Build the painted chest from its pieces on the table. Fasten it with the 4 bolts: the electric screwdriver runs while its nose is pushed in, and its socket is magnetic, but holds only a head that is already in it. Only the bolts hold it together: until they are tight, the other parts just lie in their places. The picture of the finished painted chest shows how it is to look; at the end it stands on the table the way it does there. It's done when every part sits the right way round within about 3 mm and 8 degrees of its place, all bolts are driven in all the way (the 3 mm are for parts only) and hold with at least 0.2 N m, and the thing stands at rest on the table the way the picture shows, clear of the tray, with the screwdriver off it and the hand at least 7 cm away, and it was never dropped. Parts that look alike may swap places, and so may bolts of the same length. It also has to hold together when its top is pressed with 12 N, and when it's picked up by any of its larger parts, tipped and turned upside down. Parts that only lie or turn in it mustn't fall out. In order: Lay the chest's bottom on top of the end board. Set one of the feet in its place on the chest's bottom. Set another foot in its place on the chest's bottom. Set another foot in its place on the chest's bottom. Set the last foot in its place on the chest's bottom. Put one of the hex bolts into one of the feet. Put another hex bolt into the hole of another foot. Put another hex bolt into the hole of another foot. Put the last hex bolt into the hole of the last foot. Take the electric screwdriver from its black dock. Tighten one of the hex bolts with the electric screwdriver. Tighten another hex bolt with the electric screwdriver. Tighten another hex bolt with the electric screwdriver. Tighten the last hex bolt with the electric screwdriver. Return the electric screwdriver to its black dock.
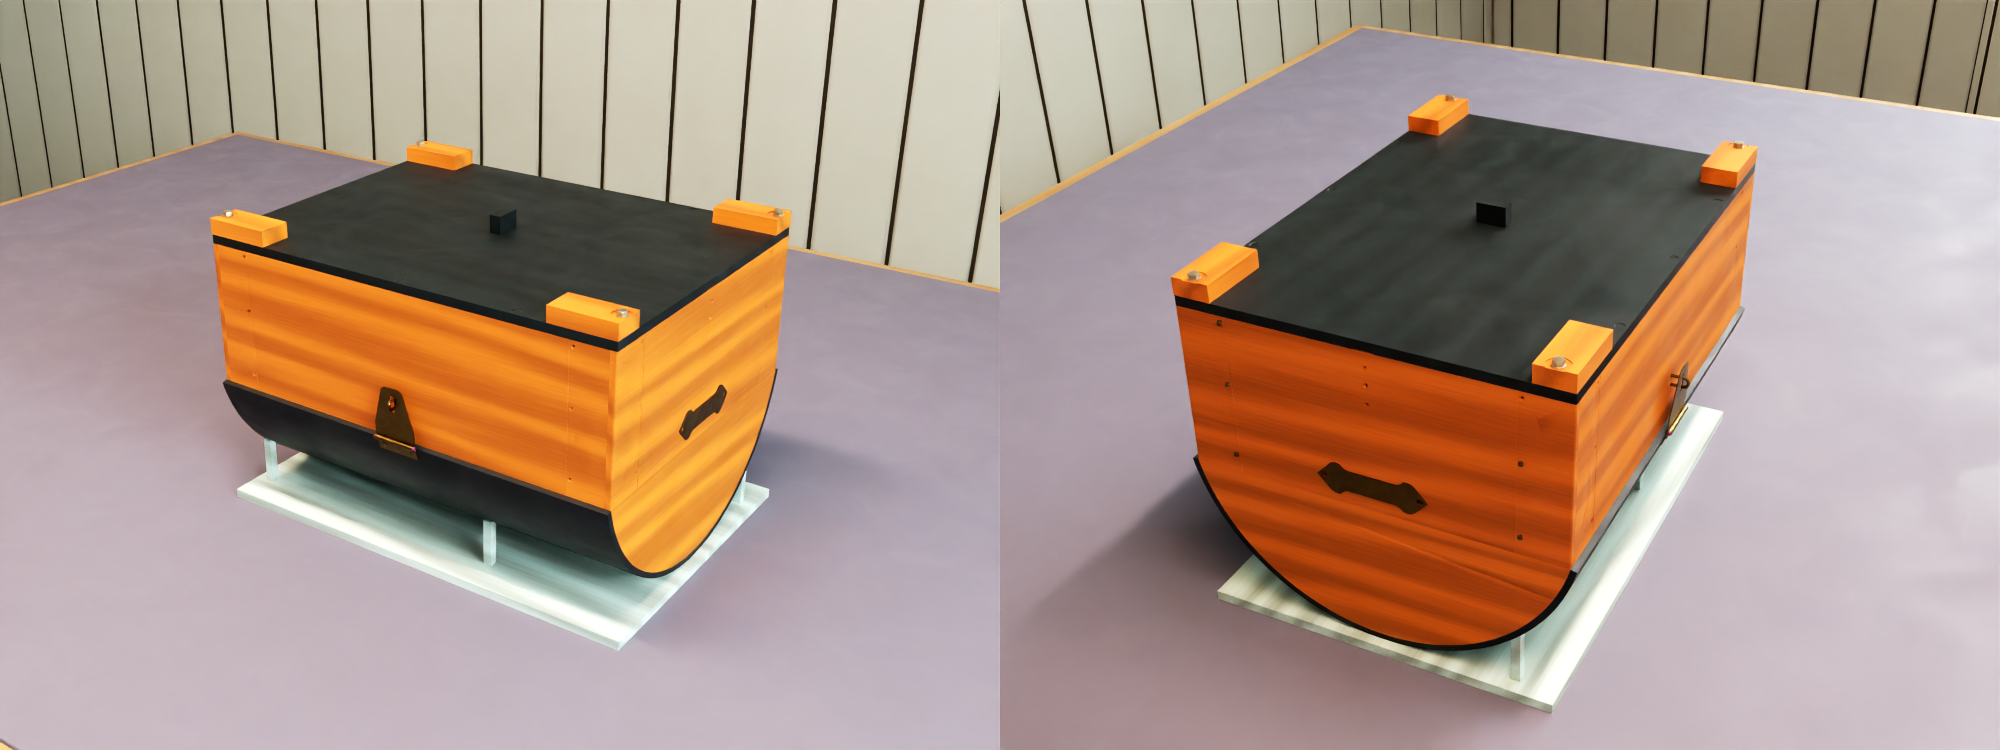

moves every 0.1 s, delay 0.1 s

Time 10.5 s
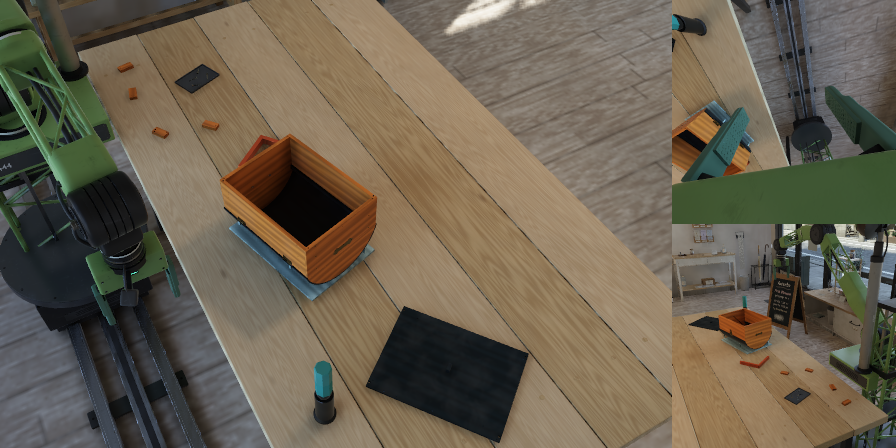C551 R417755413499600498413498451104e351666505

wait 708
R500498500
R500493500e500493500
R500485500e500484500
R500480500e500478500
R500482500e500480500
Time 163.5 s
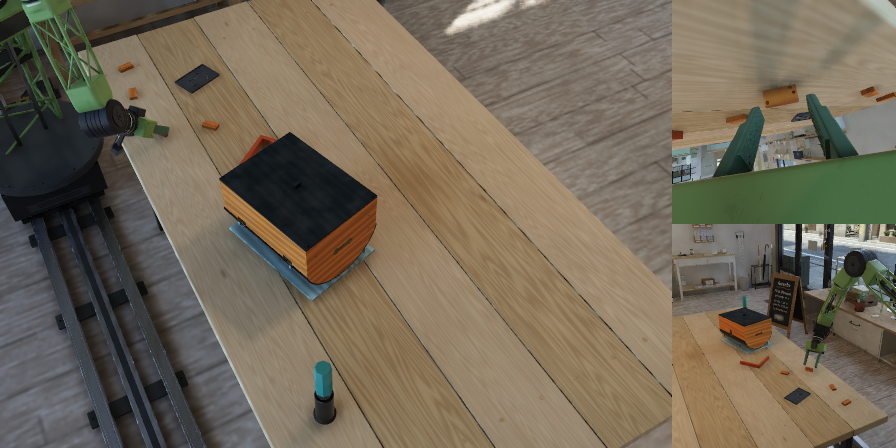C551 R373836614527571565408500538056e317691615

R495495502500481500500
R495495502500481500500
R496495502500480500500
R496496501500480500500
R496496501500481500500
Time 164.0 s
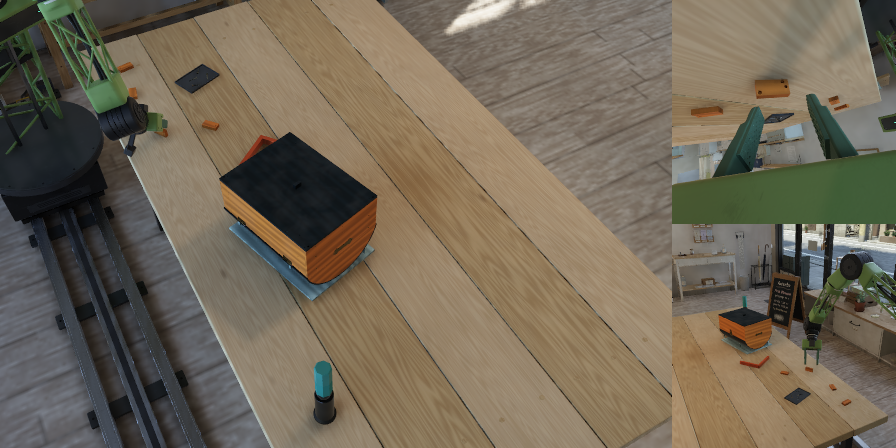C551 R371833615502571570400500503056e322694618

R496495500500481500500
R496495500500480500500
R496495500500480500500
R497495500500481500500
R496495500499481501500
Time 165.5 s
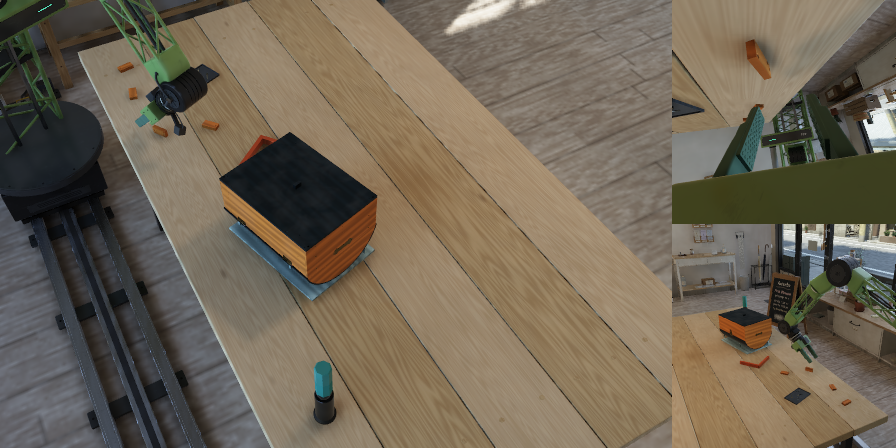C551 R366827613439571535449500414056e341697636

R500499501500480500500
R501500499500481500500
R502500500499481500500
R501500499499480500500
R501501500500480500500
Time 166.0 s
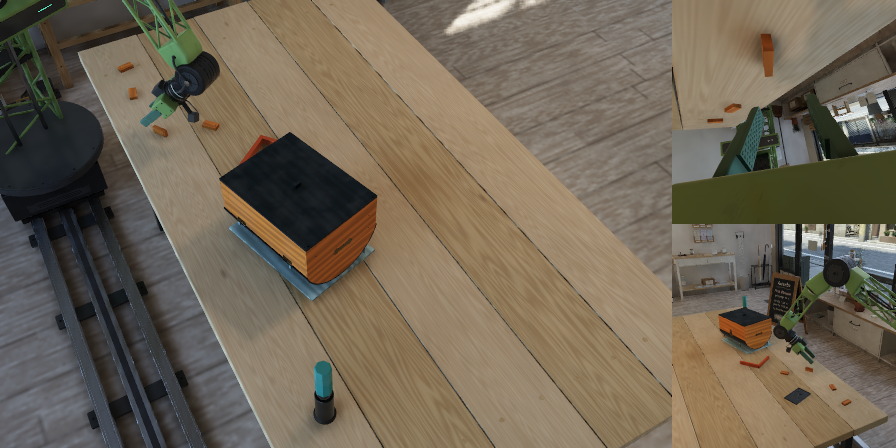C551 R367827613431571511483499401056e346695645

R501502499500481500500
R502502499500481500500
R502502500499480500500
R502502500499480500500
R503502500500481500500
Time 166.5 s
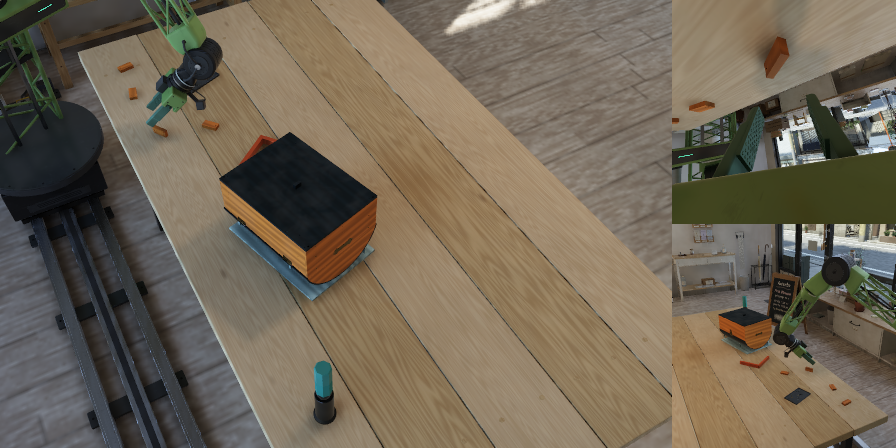C551 R368827613431571486520500402056e349691654

R503503499500481500500
R504503499500480500500
R505503499499480500500
R504503499500481500500
R505503500500481500500
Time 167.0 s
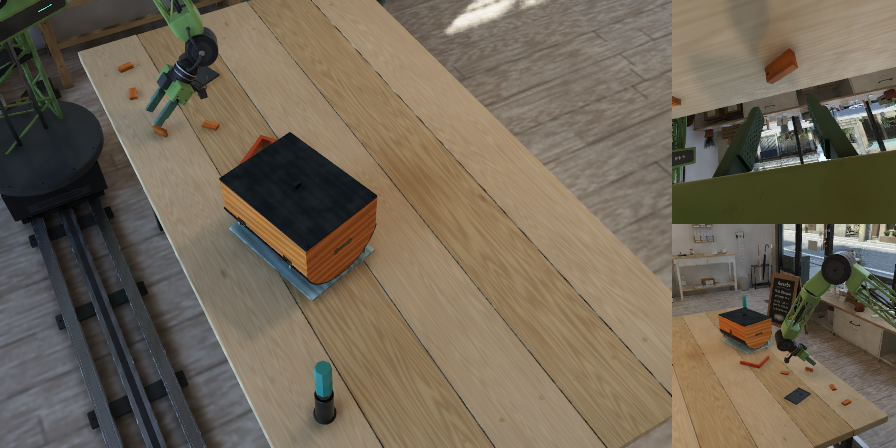C551 R370829612440571462553500415056e351688663

R505503500500481500500
R505503500500481499500
R504503500500482499500
R504503501499483500500
R503505501499486500500
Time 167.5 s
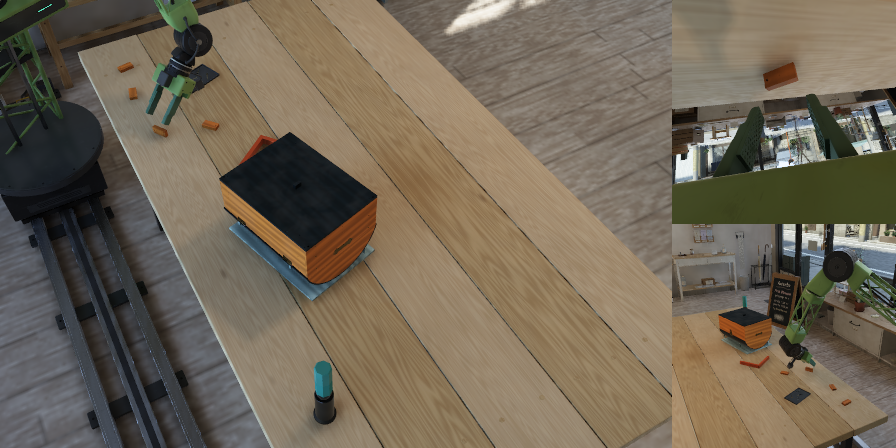C551 R373831613457571445578500438056e350684669

R502506500500489500500
R501507499500493500500
R500508500500496500500
R500507500
R500503500
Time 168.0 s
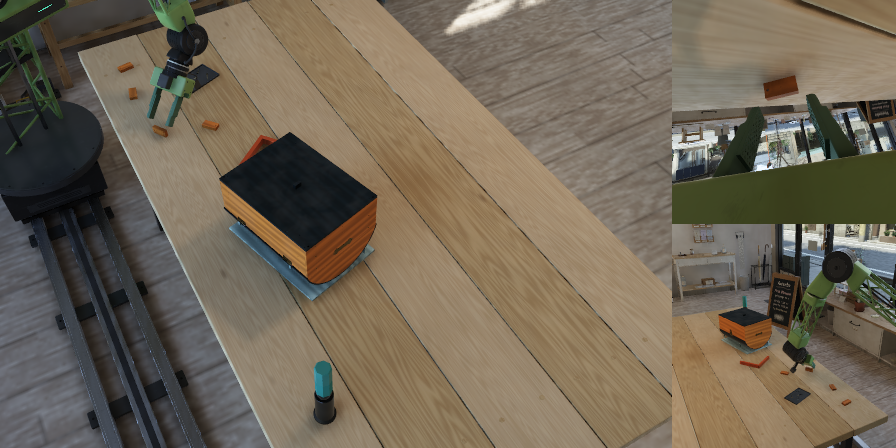C551 R374834613465571439587500451056e351684671

hold
hold
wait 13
R500505500
R500511500
R500513499
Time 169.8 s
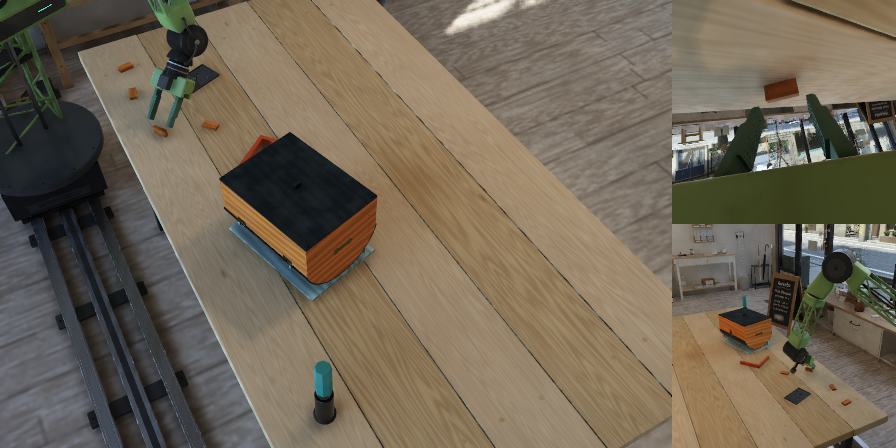C551 R374835613465571439587500451056e352685670

R500511500
R499510500
R500510500
R500506500
R500502500
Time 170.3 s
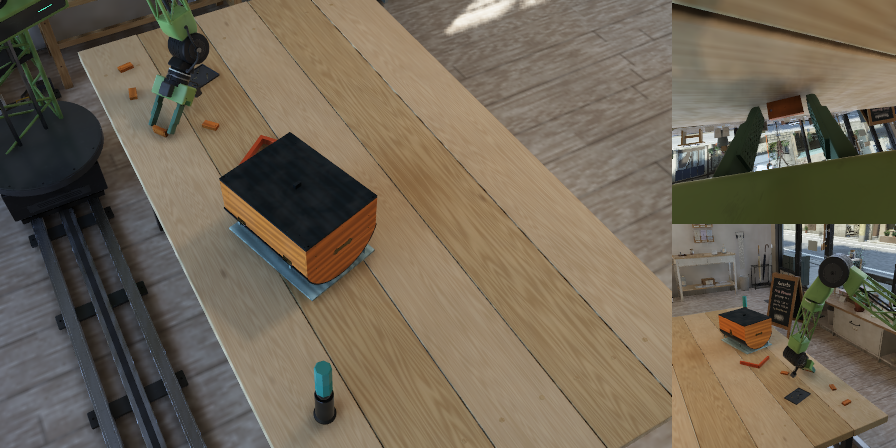C551 R373842613465571439587500451056e355690669

hold
R500500500500500500460
R500500500500500500460
R500500500500500500460
R500500500500500500490
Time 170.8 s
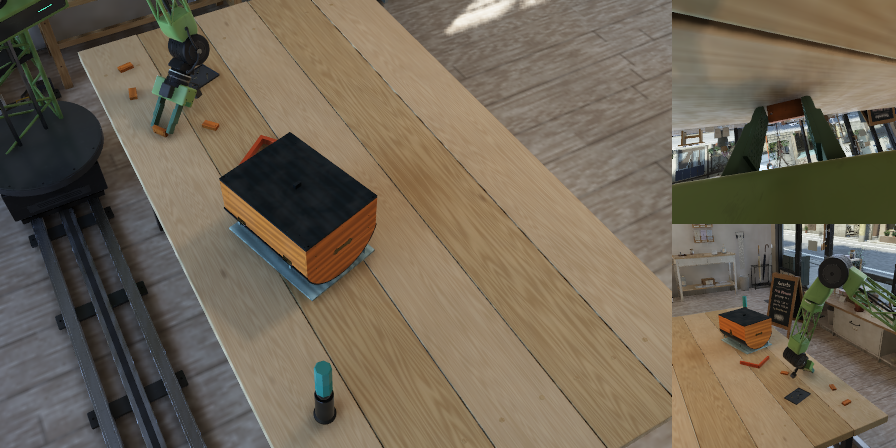C551 R373842613465571439587500451043e355690669

R500500500500500500490
R500500500500500500490
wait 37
R500497500
R500493500
R501484500501500499500
R502475500503500498500
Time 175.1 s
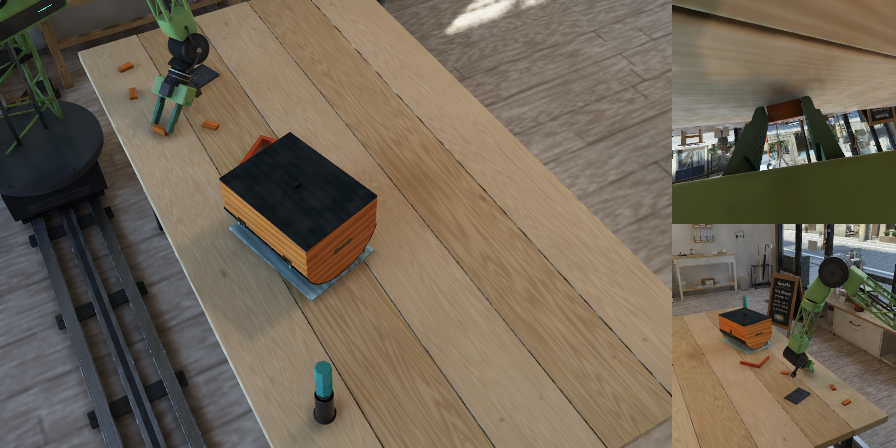C551 R373841613465571439587500451043e354689669

R505468499506501495500
R511464497511502492500
R516465495514503490500
R521469495515503489500
R524473495515503489500
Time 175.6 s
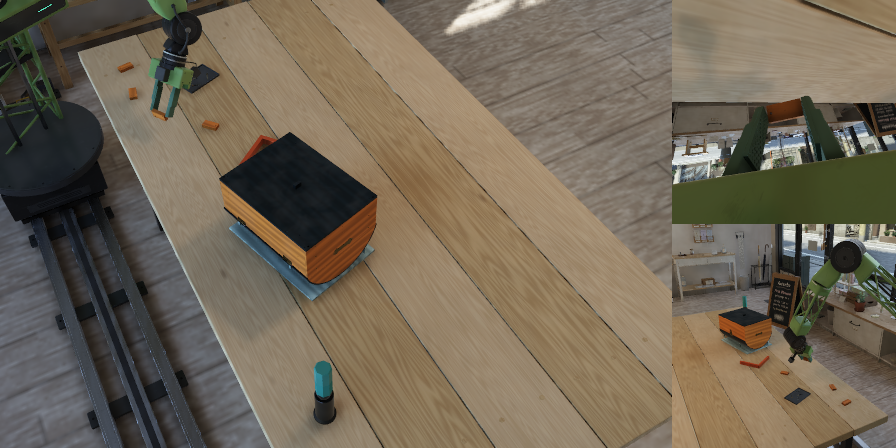C551 R378824612472582450585498448043e342673669

R526473495515503488500
R527473493515503488500
R528476491515503488500
R531479489516503489500
R533478489516502489500
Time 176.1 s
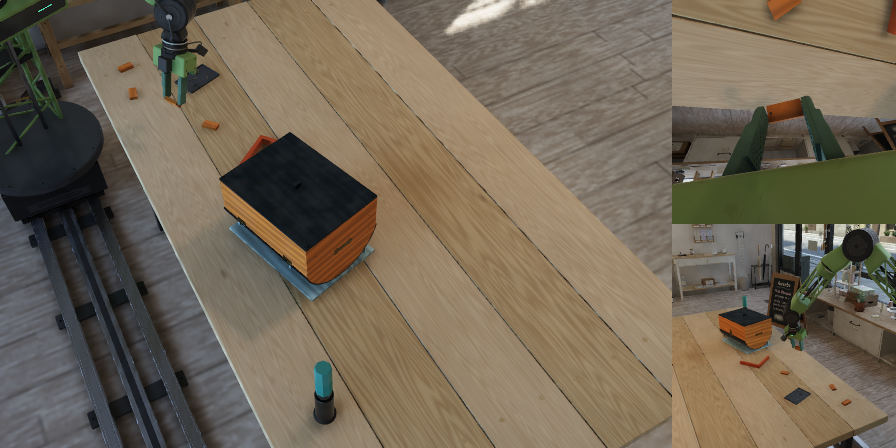C551 R391810609488596476582496442043e330665663

R533478489515502488500
R533479490515503488500
R533481489515503488500
R534482487516503488500
R535481486516503488500
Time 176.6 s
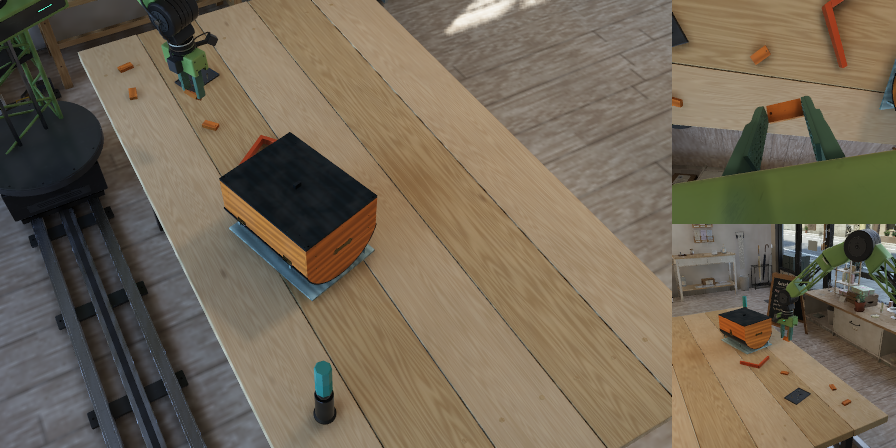C551 R409799603507600503578497437043e327667653

R537481488516503488500
R535483489514503489500
R530485489513502490500
R526488489511502492500
R523491489508502495500
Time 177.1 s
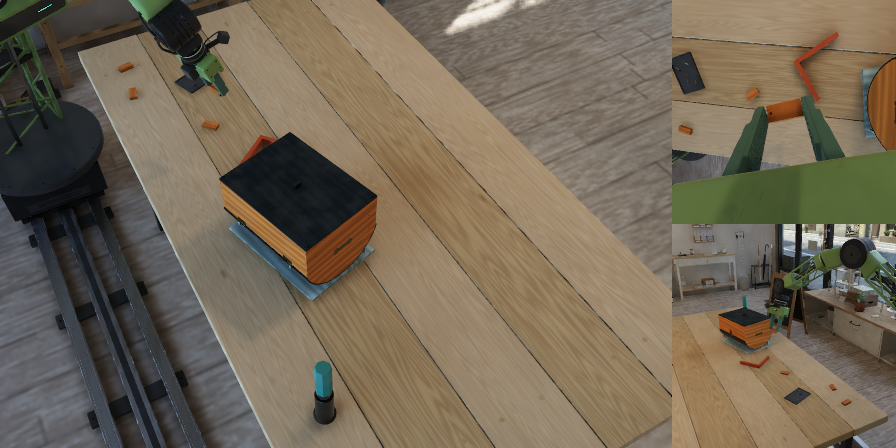C551 R426789597526593527574499433043e328676642

R519494491504501497500
R513496494
R507497497
hold
hold
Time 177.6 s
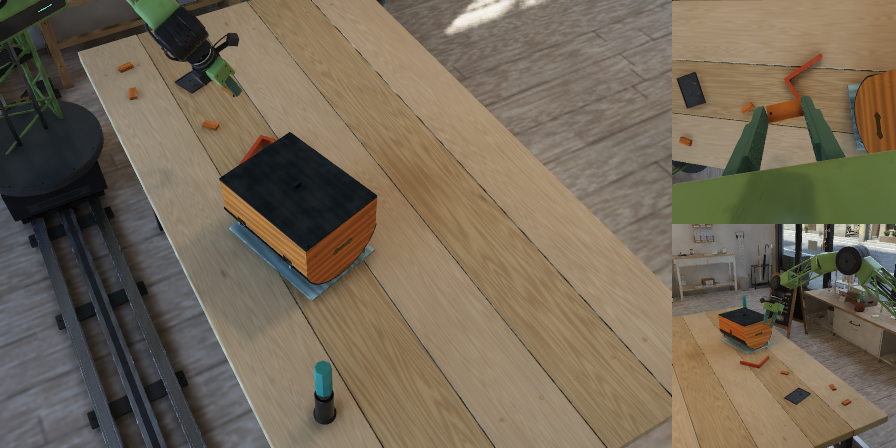C551 R435785592531589533573500431043e331684637

R500501500
hold
hold
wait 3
B507497501
B520491502
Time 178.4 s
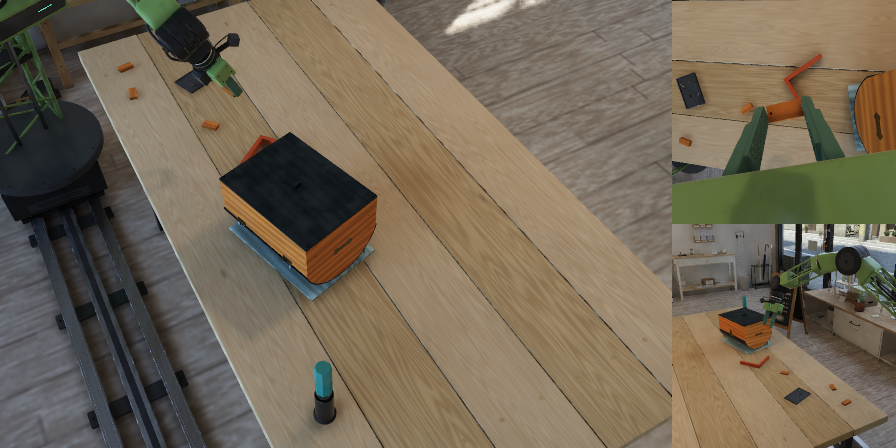C551 R435785592531589533573500431043e332684637

B535484503
R500502499501500500500 B546480504
B551478504
B549478504
B542481504
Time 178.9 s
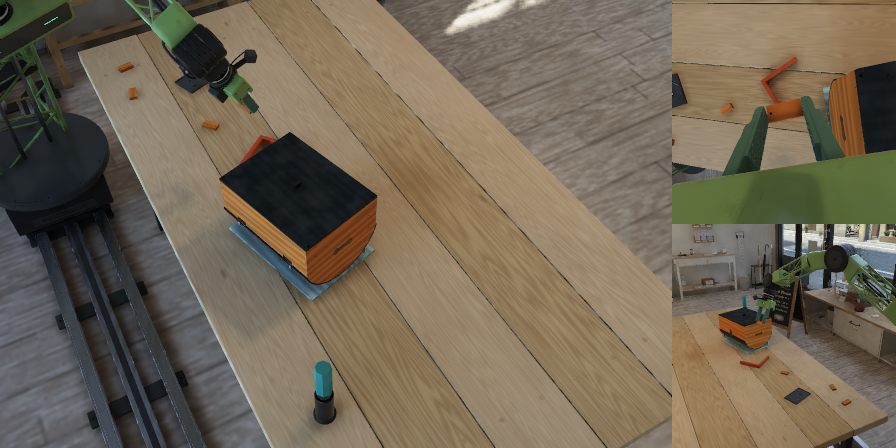C551 R448785575531589534574500432043e342684621

B530487503
B515494502
hold
hold
hold
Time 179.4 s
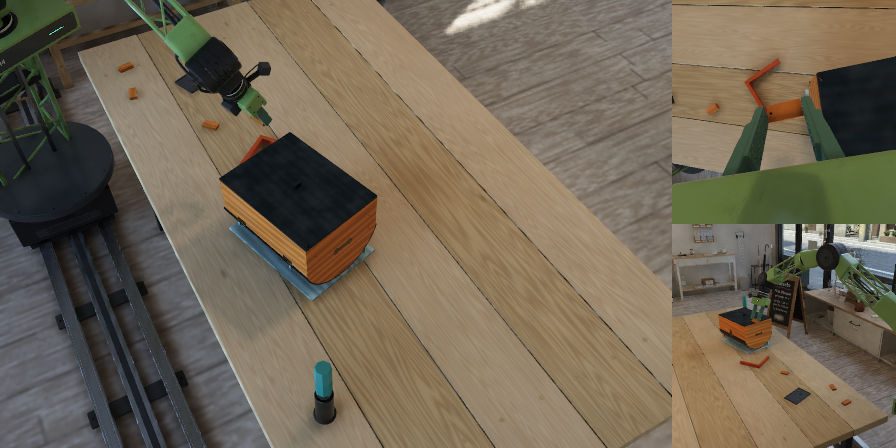C551 R455785567530589534574500433043e350684609

hold
hold
hold
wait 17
R502500499
R506500497501500499500
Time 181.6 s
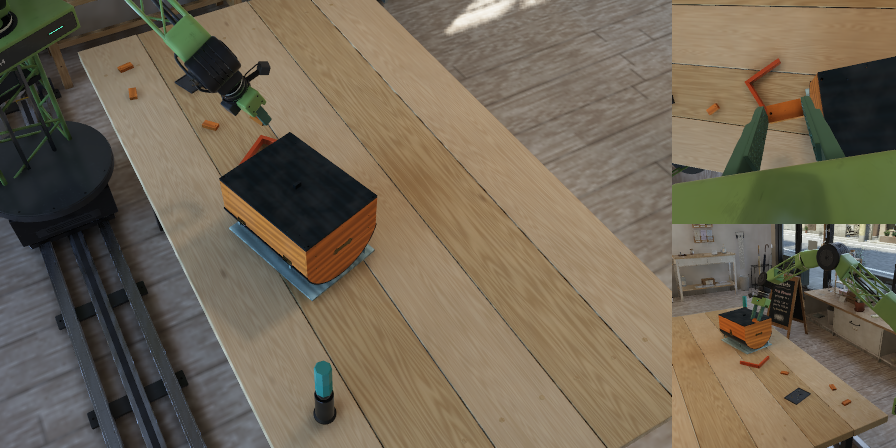C551 R454785567530589534574500433043e350684609

R511500495503501498500
R517500492505501495500
R522500491507501492500
R528501489509502490500
R529501488510503490500
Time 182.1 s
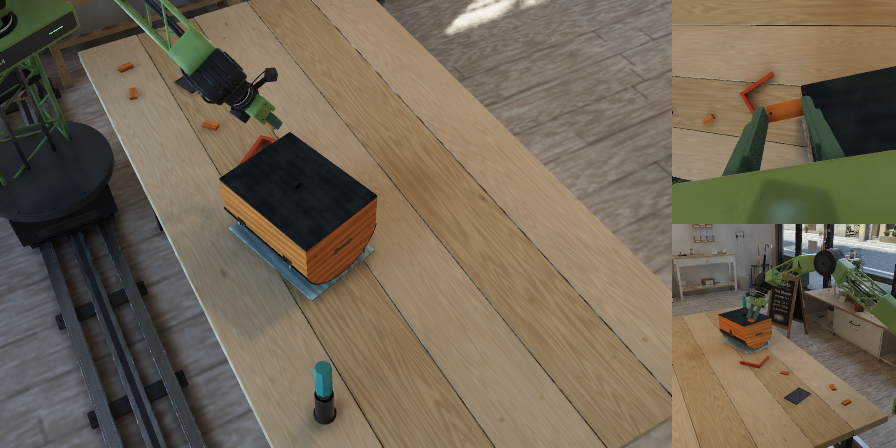C551 R463785563538583541573500432043e353691605

R526504489510503491500
R520506493508502492500
R515509496506501494500
R509510499504501496500
R504509499
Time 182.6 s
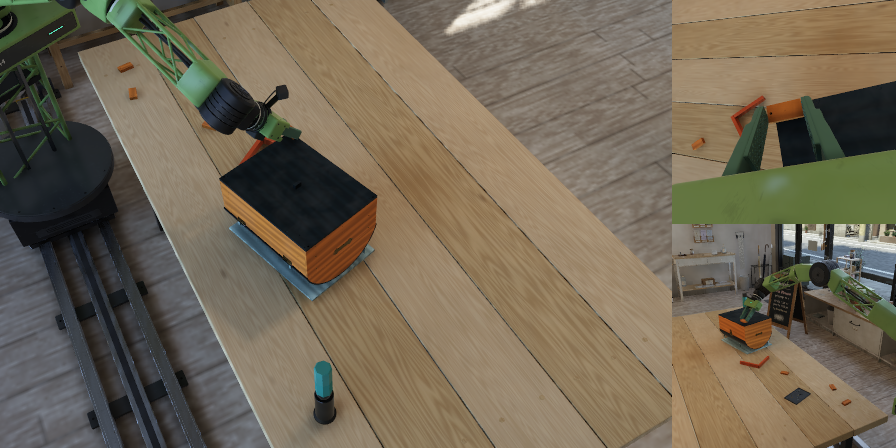C551 R474788559549571550571501429043e357706597

R500505500
R499502500
hold
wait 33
R500501501
R500503501
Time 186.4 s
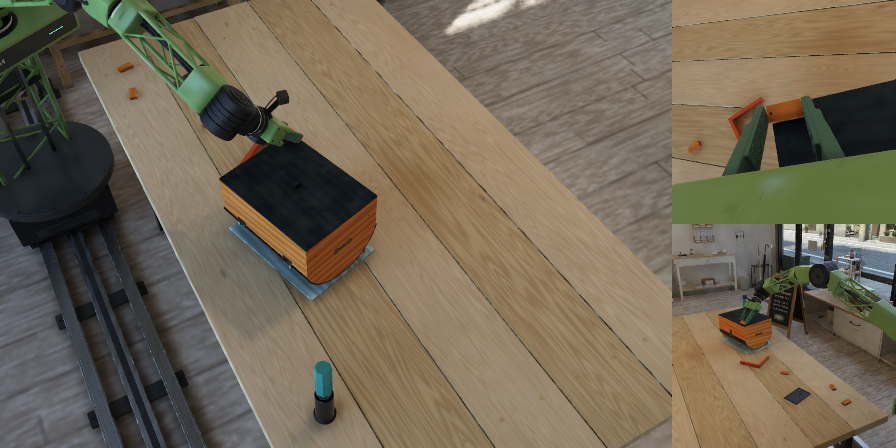C551 R475790559550570551570501429043e358708596

R500504501499500500500
R500504500
R500503500
R500503500
R500502500
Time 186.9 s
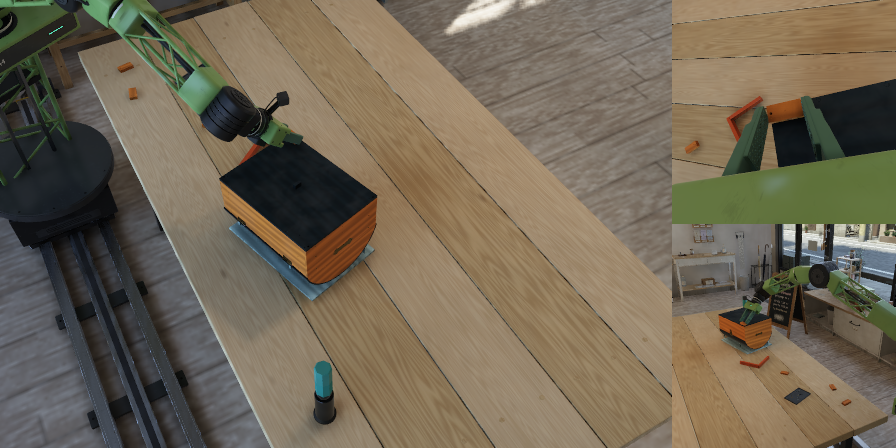C551 R475792560550570550570500429043e358708596

hold
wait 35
R500500501500500500514
R500500501500500500513
hold
hold
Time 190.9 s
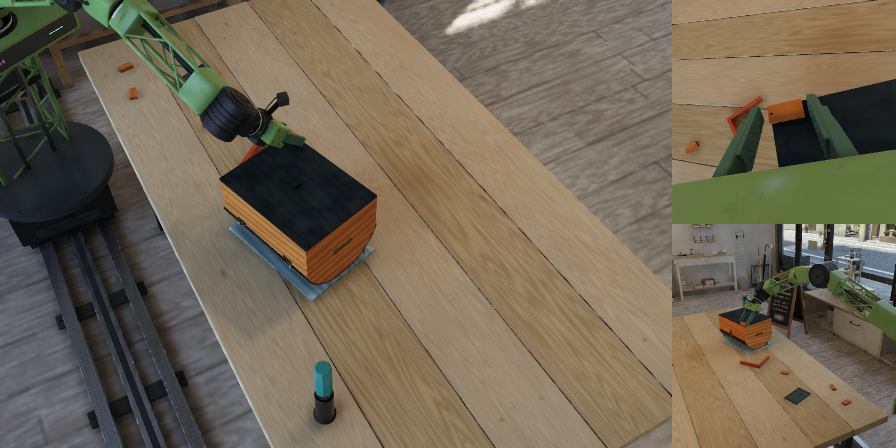C551 R475792560550570550570500429056e358708596

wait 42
R500498500
R500493500
R498487502
R494480506500501501500
R488480513500503503479
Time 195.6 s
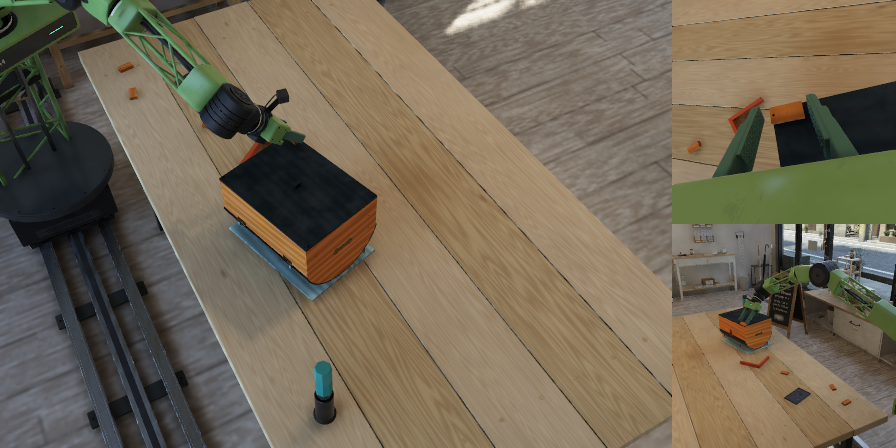C551 R474789560550570550570500429056e357707597

R479486522499507506500
R472495529498511509500
R469501532498513510500
R469507531498514511500
R469512530497514511500
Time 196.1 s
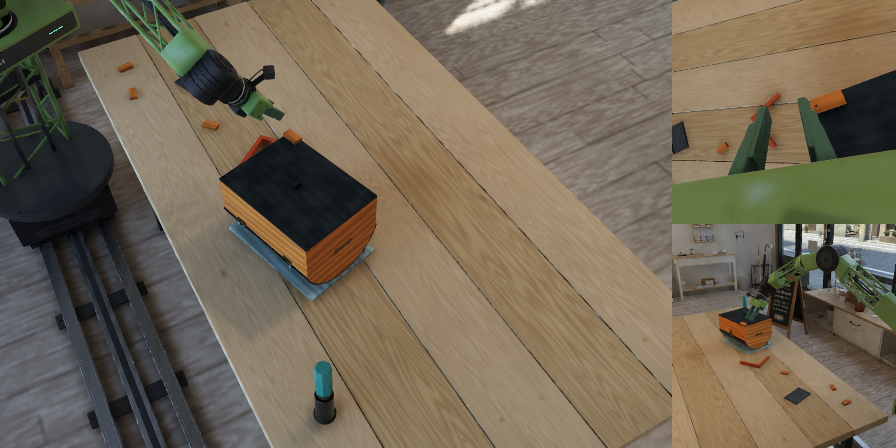C551 R463784572549577541558506419035e350684609

R470513530497513511500
R470514529498513512500
R469517527498514512500
R469519528498514511500
R469521527498514511500
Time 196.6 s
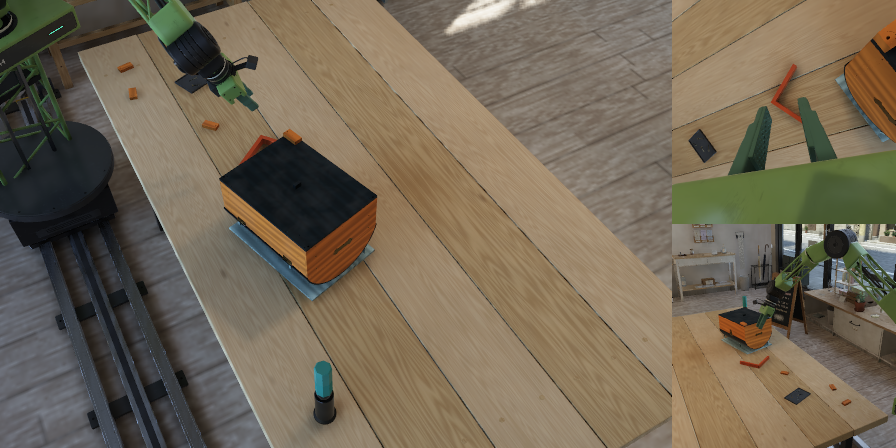C551 R447792587542587526534511407035e343667623

R470523527498513512500
R471523528498513511500
R470523527498514511500
R470523525498514511500
R471524524498513511500
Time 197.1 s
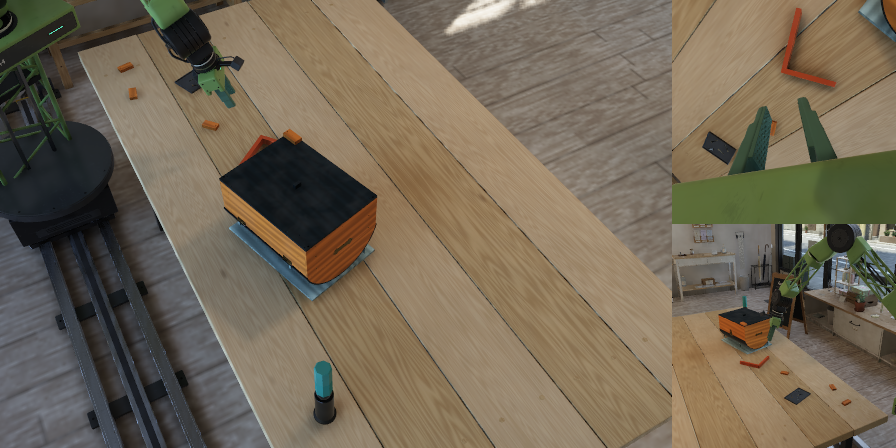C551 R430803602530595513507511401035e342660634

R473527524498513511500
R475529524498514511500
R477531524498514511500
R479533522498513511500
R481534519498512510500
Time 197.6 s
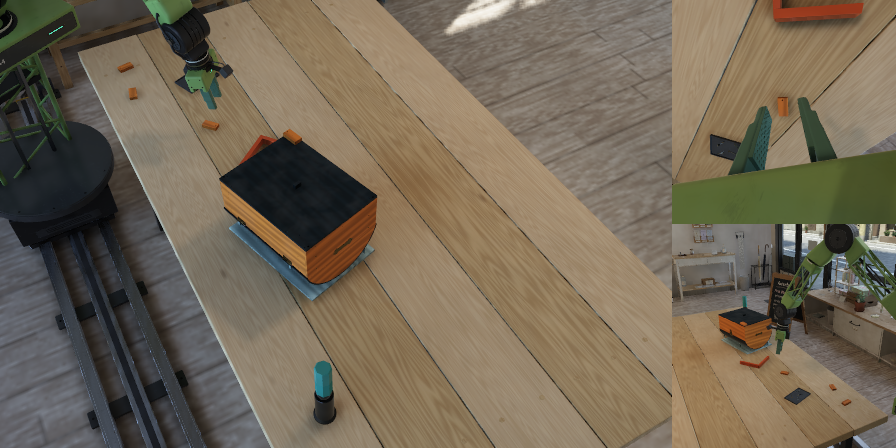C551 R416818614514599504480506402035e347660641

R485534513498510508500
R489532509499508507500
R494528504499505504500
R497522501500502502500
R499515500500501501500
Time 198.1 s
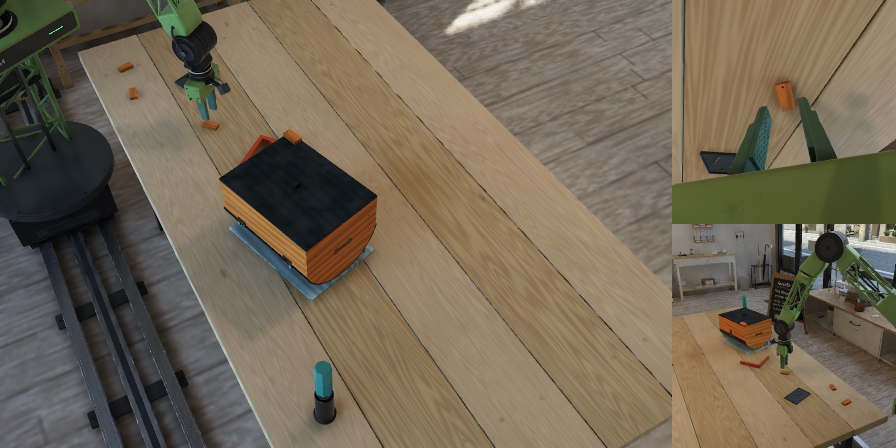C551 R409835621501600500464500407035e357670643

R500509499
hold
hold
hold
R500500500
